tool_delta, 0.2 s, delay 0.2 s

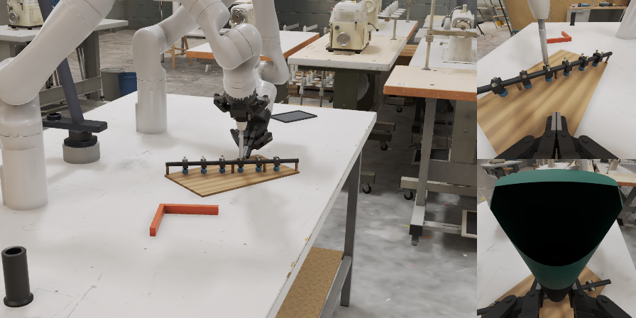R 14 395 1581, 4 65 76, 100 0 -6, 30. L 28 537 1701, -25 58 -78, -95 1 30, 0. Camera 1326, 0 31 95, 100 -1 0

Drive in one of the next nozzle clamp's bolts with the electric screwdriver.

R500501500500500500470 L491501506500498499500
